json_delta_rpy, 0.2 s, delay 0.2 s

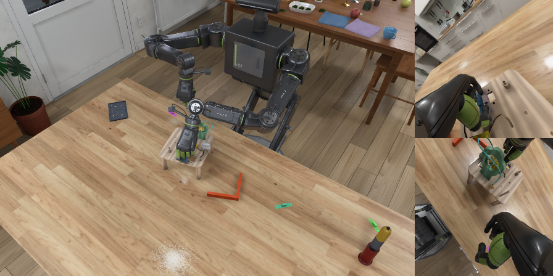R 335 -159 904, -47 -17 -87, 81 30 -50, 14, tips 17 27 107, 17 68 108, 6 44 74, -10 40 66, -21 39 60. L 598 7 856, 1 -1 -100, -96 -28 -1, 16, tips 17 -26 106, 17 -69 107, 6 -44 69, -10 -40 62, -22 -40 55. Base. Camera 1255 647 1890, -55 -43 -71, -60 80 -2

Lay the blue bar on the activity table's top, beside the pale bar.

{"left": {"position": {"x": 0.2, "y": 0.1, "z": 7.0}, "grip": 0.12, "thumb": {"thumb_x": 0.0, "thumb_y": -2.9, "thumb_z": -0.5}, "index": {"index_x": 0.0, "index_y": 1.3, "index_z": -0.5}, "ring": {"ring_x": 0.0, "ring_y": -0.1, "ring_z": 1.0}, "little": {"little_x": -0.2, "little_y": -0.5, "little_z": 1.4}}}
